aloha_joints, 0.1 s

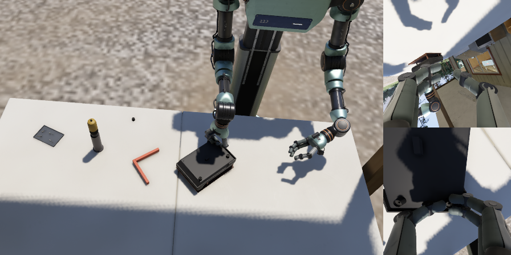R joints 3 -5 91 -7 -94 135, 437 -214 830, 1 -4 -100, -71 -71 2, 3, tips 0 -10 129, 12 11 131, -12 9 131. L joints -1 11 74 89 -60 141, 501 125 880, 47 -83 -31, 83 29 47, 23, tips 0 21 145, 12 -19 146, -12 -19 146. Torso joints 838. Base. Camera 1329 -389 2164, -59 4 -81, -3 100 7
[-0.010, 0.185, 1.290, 1.553, -1.055, 2.463, 0.18, 0.000, 0.021, 0.145, 0.012, -0.019, 0.146, -0.012, -0.019, 0.146, 0.052, -0.093, 1.595, -0.128, -1.642, 2.352, 0.03, 0.000, -0.010, 0.129, 0.012, 0.011, 0.131, -0.012, 0.009, 0.131, 0.838, 0.000, 0.000, 0.000]

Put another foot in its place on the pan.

[-0.010, 0.185, 1.291, 1.552, -1.055, 2.463, 0.18, 0.000, 0.020, 0.145, 0.012, -0.019, 0.146, -0.012, -0.019, 0.146, 0.052, -0.092, 1.593, -0.126, -1.639, 2.353, 0.00, 0.000, -0.009, 0.128, 0.012, 0.009, 0.130, -0.012, 0.008, 0.130, 0.838, 0.000, 0.000, 0.000]
